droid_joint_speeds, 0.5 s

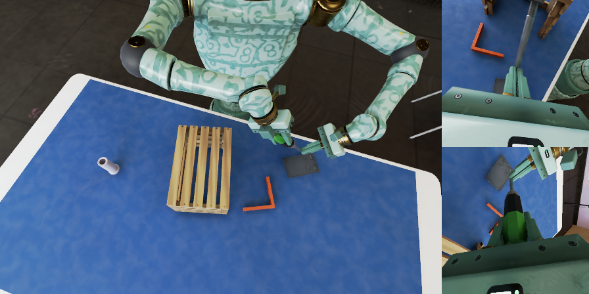R joints 105 13 -96 94 108 -58 117, 483 109 329, 18 55 -81, 27 77 58, 34. L joints 72 68 -85 103 -77 56 -80, 453 237 189, 11 -69 -71, -99 -16 0, 2. Torso joints 357. Base. Camera 766 -79 910, -40 0 -92, -4 100 2

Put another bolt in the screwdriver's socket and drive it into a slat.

[0.00, 0.00, 0.00, 0.00, 0.00, 0.00, 0.00, 0.78, 0.00, 0.00, 0.00, 0.00, 0.00, 0.00, 0.00, 0.92, 0.000, 0.000, 0.000, 0.000]
